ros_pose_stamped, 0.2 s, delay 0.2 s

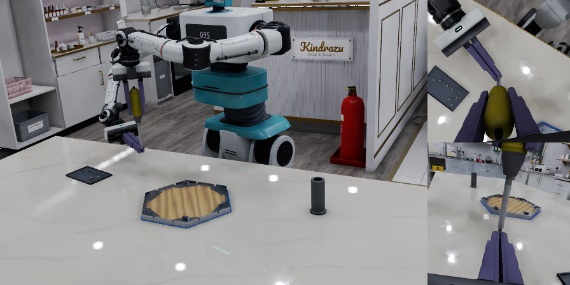R 384 -141 67, 17 96 -23, 98 -18 0, 2. L 386 -130 215, 0 0 -100, -79 61 0, 34. Base. Camera 1464 1359 721, -66 -68 -34, -70 71 -7
right_pose: {position: {x: 0.3842, y: -0.1415, z: 0.0675}, orientation: {x: -0.602, y: -0.504, z: -0.476, w: 0.397}}
right_gripper: {position: 0.0016}
left_pose: {position: {x: 0.3863, y: -0.1302, z: 0.2146}, orientation: {x: 0.443, y: -0.896, z: -0.002, w: 0.001}}
left_gripper: {position: 0.0339}
base: {forward: 0.0000, left: 0.0000, turn_left: 0.000}

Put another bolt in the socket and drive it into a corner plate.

right_pose: {position: {x: 0.3840, y: -0.1414, z: 0.0676}, orientation: {x: -0.602, y: -0.504, z: -0.476, w: 0.397}}
right_gripper: {position: 0.0003}
left_pose: {position: {x: 0.3862, y: -0.1301, z: 0.2055}, orientation: {x: 0.443, y: -0.896, z: -0.002, w: 0.000}}
left_gripper: {position: 0.0239}
base: {forward: 0.0001, left: 0.0000, turn_left: 0.000}
